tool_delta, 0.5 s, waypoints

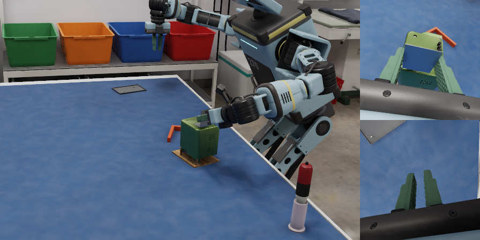R -80 566 2312, 0 100 1, 96 0 28, 14. L 122 619 1585, -51 42 75, 83 -1 56, 48. Base. Camera 807, 2 37 93, 100 -5 0

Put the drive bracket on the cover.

R500500500 L497499502500500500490 B500500500
